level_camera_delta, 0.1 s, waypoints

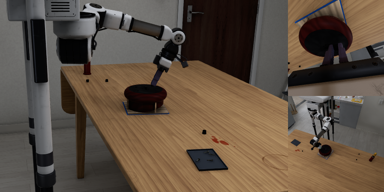R 59 455 1702, -40 91 1, -1 1 -100, 14. Base. Camera 1347, 1 29 96, 100 -3 0

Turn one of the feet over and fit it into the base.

R516511487500500512496 B500500500
